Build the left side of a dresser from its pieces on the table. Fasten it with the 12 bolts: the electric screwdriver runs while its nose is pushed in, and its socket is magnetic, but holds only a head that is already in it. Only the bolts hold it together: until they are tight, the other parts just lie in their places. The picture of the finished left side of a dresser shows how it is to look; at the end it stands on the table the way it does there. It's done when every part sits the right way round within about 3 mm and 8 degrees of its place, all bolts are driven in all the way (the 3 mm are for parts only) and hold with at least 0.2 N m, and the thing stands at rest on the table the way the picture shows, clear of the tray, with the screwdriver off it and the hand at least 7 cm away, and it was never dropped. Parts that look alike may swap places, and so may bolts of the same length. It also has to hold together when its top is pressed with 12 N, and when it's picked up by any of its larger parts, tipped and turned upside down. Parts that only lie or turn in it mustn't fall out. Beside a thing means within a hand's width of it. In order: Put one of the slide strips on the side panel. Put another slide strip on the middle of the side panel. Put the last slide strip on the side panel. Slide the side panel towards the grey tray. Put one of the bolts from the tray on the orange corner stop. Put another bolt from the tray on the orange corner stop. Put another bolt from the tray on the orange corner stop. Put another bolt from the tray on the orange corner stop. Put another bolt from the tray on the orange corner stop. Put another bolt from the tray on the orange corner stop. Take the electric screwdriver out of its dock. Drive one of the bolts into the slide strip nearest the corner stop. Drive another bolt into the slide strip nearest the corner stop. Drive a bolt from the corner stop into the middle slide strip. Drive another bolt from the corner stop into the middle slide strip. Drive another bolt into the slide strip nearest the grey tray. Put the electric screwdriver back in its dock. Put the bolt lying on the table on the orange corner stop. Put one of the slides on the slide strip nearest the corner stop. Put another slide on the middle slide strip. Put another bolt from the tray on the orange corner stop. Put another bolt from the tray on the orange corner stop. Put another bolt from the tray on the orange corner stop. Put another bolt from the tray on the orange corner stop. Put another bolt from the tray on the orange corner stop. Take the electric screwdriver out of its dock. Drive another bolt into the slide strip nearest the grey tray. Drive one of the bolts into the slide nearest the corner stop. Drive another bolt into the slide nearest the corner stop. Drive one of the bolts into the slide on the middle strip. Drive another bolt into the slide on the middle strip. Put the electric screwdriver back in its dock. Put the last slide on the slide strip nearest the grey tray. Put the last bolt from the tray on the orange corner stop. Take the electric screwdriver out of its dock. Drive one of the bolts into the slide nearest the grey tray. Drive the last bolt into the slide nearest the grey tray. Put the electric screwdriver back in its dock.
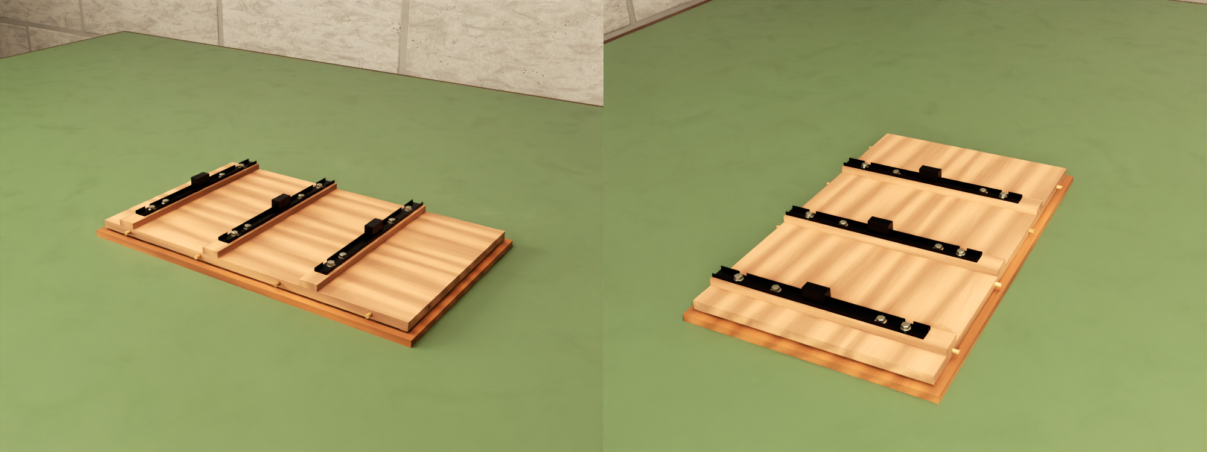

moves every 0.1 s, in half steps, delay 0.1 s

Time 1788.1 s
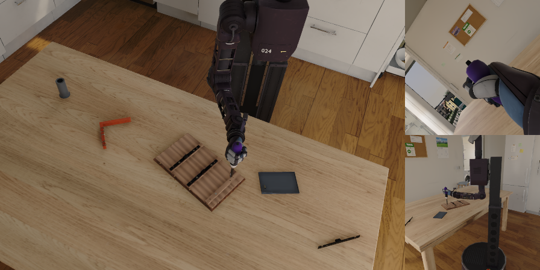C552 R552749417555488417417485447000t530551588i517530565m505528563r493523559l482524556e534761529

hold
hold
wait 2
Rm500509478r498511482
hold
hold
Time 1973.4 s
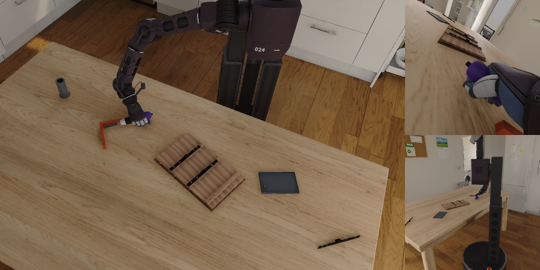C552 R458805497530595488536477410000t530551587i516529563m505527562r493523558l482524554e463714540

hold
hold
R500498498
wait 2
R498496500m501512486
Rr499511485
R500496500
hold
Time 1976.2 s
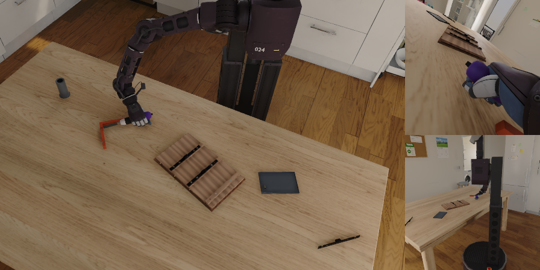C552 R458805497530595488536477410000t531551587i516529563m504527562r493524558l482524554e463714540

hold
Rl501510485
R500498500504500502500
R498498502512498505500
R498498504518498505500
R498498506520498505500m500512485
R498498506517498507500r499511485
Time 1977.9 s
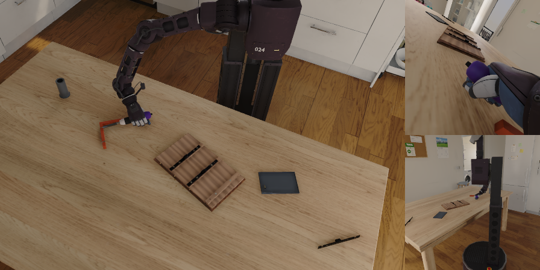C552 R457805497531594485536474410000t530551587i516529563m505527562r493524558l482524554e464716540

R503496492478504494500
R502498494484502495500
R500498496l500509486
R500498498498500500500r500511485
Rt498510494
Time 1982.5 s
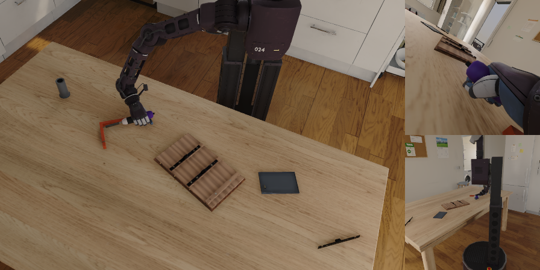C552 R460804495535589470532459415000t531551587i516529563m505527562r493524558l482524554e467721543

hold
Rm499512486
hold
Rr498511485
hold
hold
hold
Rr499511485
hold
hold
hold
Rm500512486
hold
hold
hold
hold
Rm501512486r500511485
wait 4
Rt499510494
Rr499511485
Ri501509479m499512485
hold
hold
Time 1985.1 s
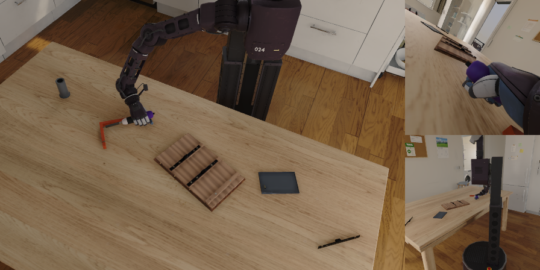C552 R460804495535589470532459415000t531551587i516529563m504527562r493524558l482524554e467721543

hold
Rt498510494l501509485
hold
hold
Rm500512486
Rr498511485
Rt497510494
hold
hold
hold
hold
Rr499511485
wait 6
Rr500511485
hold
hold
hold
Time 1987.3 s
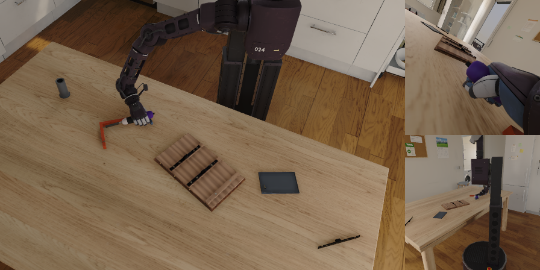C552 R460804495535589470532459415000t531551587i516529563m504527562r493524558l482524554e467721543

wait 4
Rm501512486r499511485
hold
hold
hold
Rm500512486
hold
hold
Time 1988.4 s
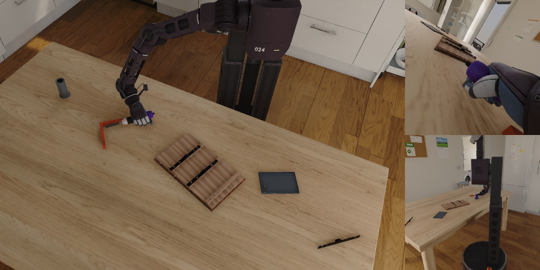C552 R460804495535589470532459415000t531551587i516529563m505527562r493523558l482524554e467721543

hold
Rr498511485
Ri500509479m499512486
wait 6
Rr499511485
hold
R500494500i501509479
R500484500
R502472500r500511485
R502462500m501512486
R502458500l502509484e478454500
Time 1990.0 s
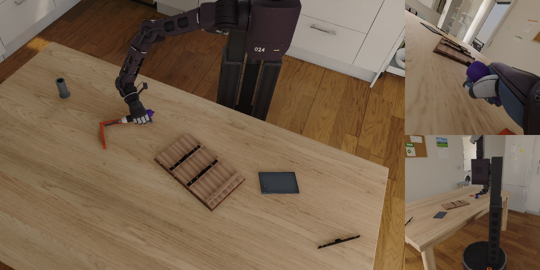C552 R460801496535589471532459414000t530551587i516529563m504527562r493524558l482524554e466718544

R502462498
R502472498
hold
hold
hold
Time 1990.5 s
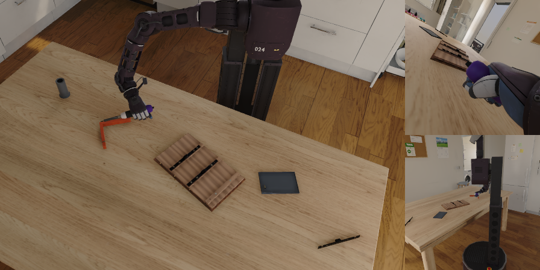C552 R460795496535589471532459414000t530552587i516529563m505527562r493524558l482524554e462709544

Rm500512486
hold
Rr499511484
R502494498m499512486
R502484498
R502474498l501510485
R500468500
R500466498r498511485
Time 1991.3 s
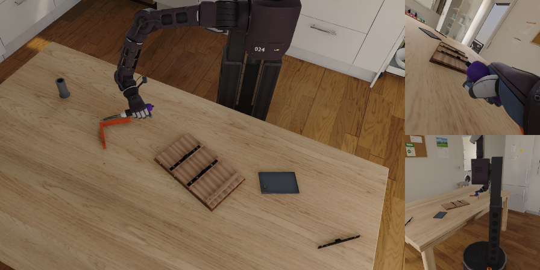C552 R460792495535589471532459414000t530551587i516529563m504527562r493523558l482524554e462707544

R500468498
R502474498
hold
hold
hold
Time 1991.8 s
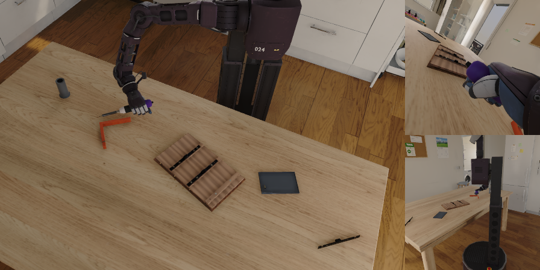C552 R460787495535589471532459415000t530551587i516529563m504527562r492523558l482524554e459699543

Rr499511485l502510485
Rm501512486
hold
R502496500
R502486500
R502472500e498476494
R502456498e498460494
R504444498r500512485e498450498
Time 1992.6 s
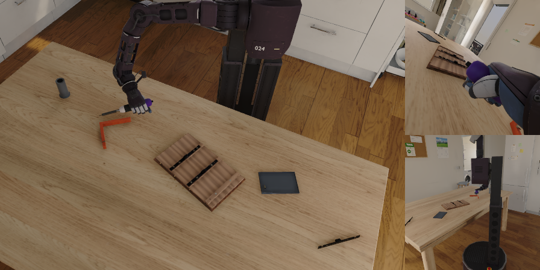C552 R460784496535589471532459414000t530552587i516529563m505527562r492523558l482524554e459697543

R504434498e500440500
R502428500m499512485e500432500
R502424500e500428500
R504422500e502424502
R506426500l501510486e503422508
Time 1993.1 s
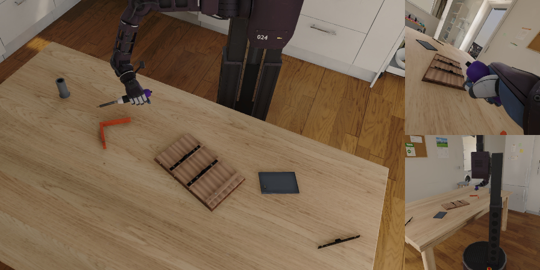C552 R460770495537588470532457415000t530552587i516529563m504527562r493523558l482524554e459684541

R506432500r499511485e505426512
R506442502e507434517
R508458503m500512486e507448517
R508474503r498511485e505468514
hold
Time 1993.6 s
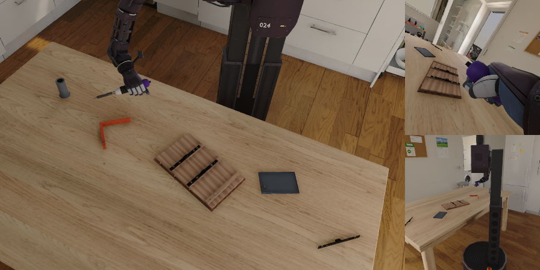C552 R460757495537588470532457415000t530551587i516529563m504527562r493523558l482525554e459671541

Ri501509479
R500498498
Rl501509485
hold
hold
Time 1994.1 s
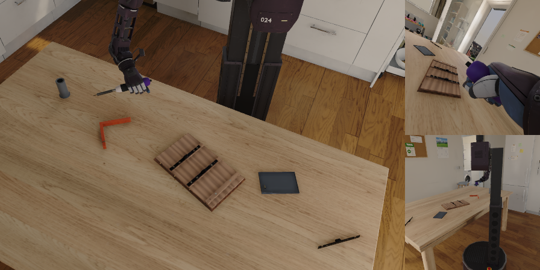C552 R460756496535589470532459415000t530551587i516529563m504527562r492523558l482525554e459669542

Rr499512486
hold
Rt498510494
Rm501512486
R510496495500502500500
R521494488498502496500e495496488
R536492479499506490500e494494477
R548488472499508484500
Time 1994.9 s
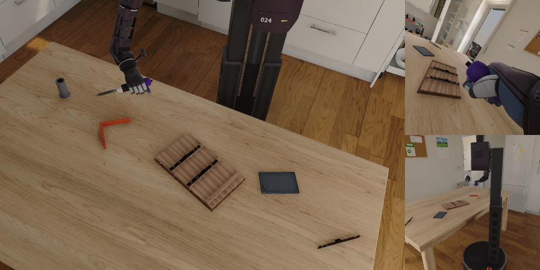C552 R461756495536588470531458414000t531551587i516529563m505527562r493524558l482524554e459669542

R565482461498512478500e497498492
R582480456496514474500r499511485
R590480449494516469500m500512486
R593478443494516467500
R591482441495516465500
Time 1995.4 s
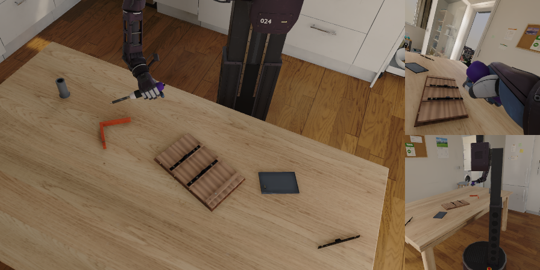C552 R477752485549579463513452413000t531552587i516529563m505527562r493524558l482524554e459669541

R585482440495518465500
R583484440495520463500m499512485
R585484438495520463500
R587484438495520462500
R587482438493520459500
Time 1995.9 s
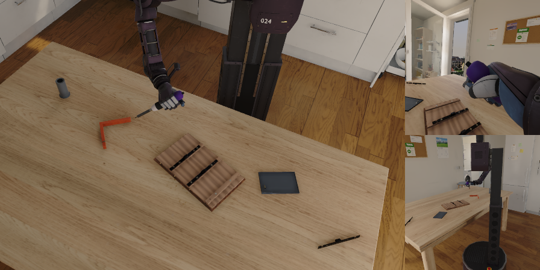C552 R498748470564560451485448416000t531552587i516529563m504527562r493524558l482524554e464682546

R583484440493522455500
R581488440493524455500
R581492436494526451500
R581494432494528449500
R577500436494528447500m500512486
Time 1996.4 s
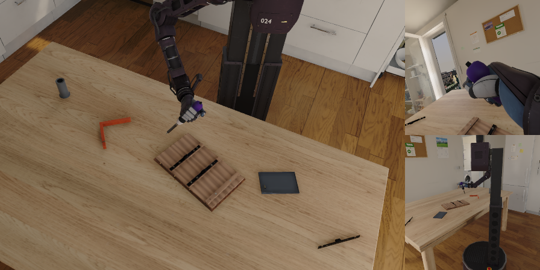C552 R518744455571530436451456425000t531552587i516529563m504527562r493524558l482524554e479704548

R571506441494526449500
R566512447493524453500
R558514452495522458500
R547522465496518468500
R534528478498512476500
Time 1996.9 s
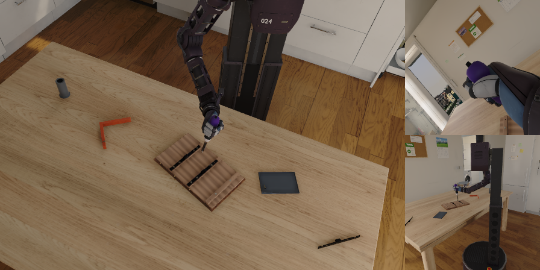C552 R534745440561497421422479441000t531552587i516529563m504527562r493524558l482524554e504724542

R519530489499508488500m501512486
R508528495
R504520498
R502510500502500500500
hold
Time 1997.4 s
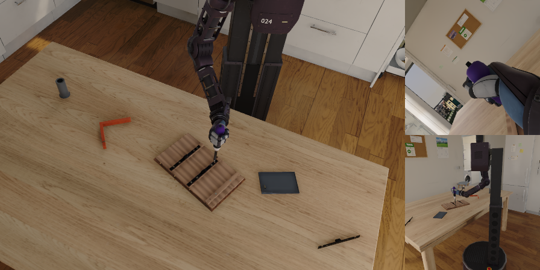C552 R538751437555489418417487446000t531552587i516529563m505527562r493524558l482524554e512728536

R502498500
hold
Rl500509485
Rm500512485
hold
Rl501509485
Rr500511485
Rm499512486
hold
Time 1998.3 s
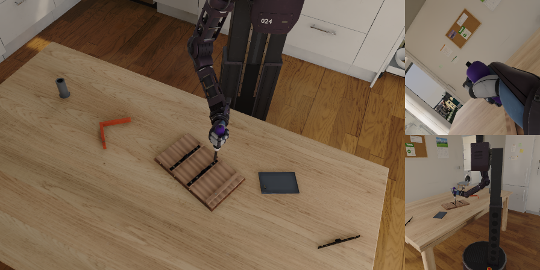C552 R538751437555489418417487446000t531552587i516529563m504527562r493524558l482524554e512728536

Rr499511485
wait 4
Rm500512486l502510485
hold
hold
Rm501512486
hold
R504502500
hold
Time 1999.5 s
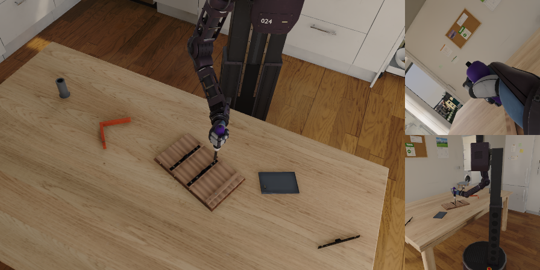C552 R538751437555489418417487446000t531552587i516529563m505527562r493524558l482524554e512728536

R506502498
R504500498
Rr498511485
hold
Rm500512486
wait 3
Rr499511485
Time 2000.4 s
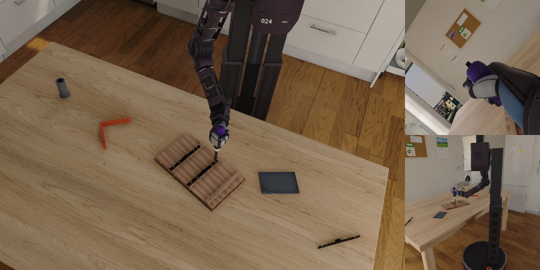C552 R538752437555489418417487446000t531552587i516529563m505527562r492523558l482524554e513728536

Rm499512486
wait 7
Rm500512486r500511485
hold
R502502500
R502506500m501512485
R502508500
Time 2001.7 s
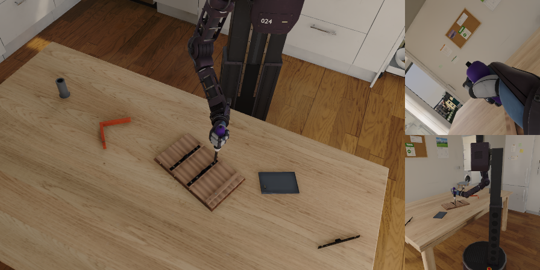C552 R538752437555489418417487446000t531552587i516529563m504527562r493524558l482524554e513728536

R502508500
R502508500r499511485l501510486
R502508500502500500500
R502508500
R502508500
